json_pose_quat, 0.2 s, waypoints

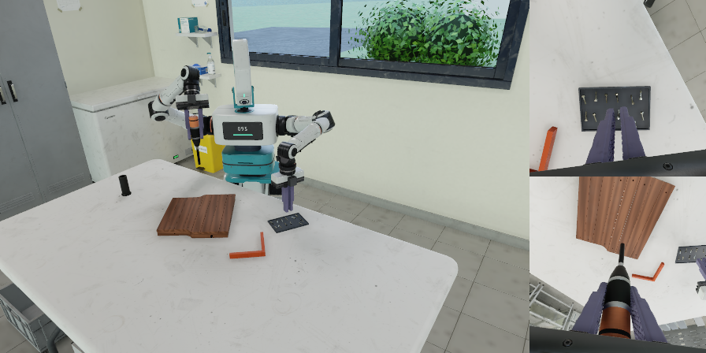R 535 -110 372, 51 14 -85, -26 97 0, 36. L 564 259 68, 0 0 -100, -60 80 0, 10. Base. Camera 1914 384 875, -89 -14 -44, -14 99 -4
{"right": {"position": [0.535, -0.110, 0.372], "rotation": [0.274, -0.125, 0.953, 0.036], "gripper": 0.036}, "left": {"position": [0.564, 0.259, 0.068], "rotation": [0.002, 0.317, -0.948, 0.002], "gripper": 0.010}, "base": [0.000, 0.000, 0.000]}

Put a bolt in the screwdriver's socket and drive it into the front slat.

{"right": {"position": [0.534, -0.110, 0.367], "gripper": 0.000}}
